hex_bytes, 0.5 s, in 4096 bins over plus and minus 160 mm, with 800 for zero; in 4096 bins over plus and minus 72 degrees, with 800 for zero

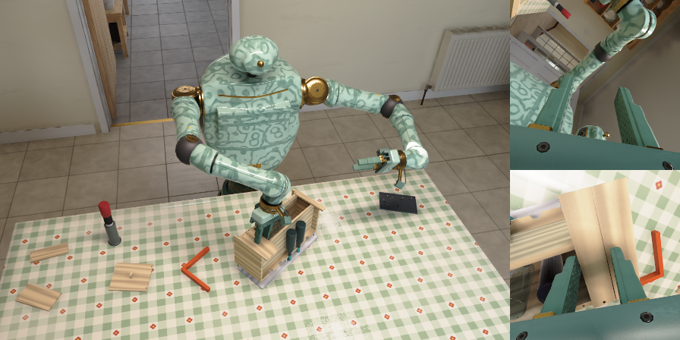R 35 1129 930, -18 97 -18, -67 -25 -70, 33. L 363 986 1130, -98 0 -18, 9 -86 -49, 44. Base. Camera 1318, 1 67 74, 100 -1 0

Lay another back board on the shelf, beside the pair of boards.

7F87DE7FD800800800B2B800800800800800800992800800800
